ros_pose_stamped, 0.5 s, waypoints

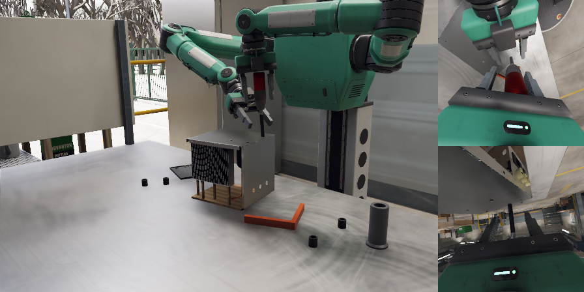R 498 86 228, 22 82 -53, -97 26 0, 60. L 509 95 304, -6 7 -100, -77 63 9, 62. Camera 1343 864 438, -64 -73 -24, -75 67 -3
right_pose: {position: {x: 0.4981, y: 0.0861, z: 0.2279}, orientation: {x: -0.532, y: 0.693, z: 0.297, w: 0.385}}
right_gripper: {position: 0.0602}
left_pose: {position: {x: 0.5085, y: 0.0947, z: 0.3041}, orientation: {x: 0.427, y: -0.903, z: -0.043, w: 0.012}}
left_gripper: {position: 0.0618}

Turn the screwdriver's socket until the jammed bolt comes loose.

right_pose: {position: {x: 0.4982, y: 0.0862, z: 0.2279}, orientation: {x: -0.532, y: 0.693, z: 0.297, w: 0.385}}
left_pose: {position: {x: 0.5086, y: 0.0947, z: 0.3044}, orientation: {x: 0.427, y: -0.903, z: -0.043, w: 0.009}}
left_gripper: {position: 0.0004}
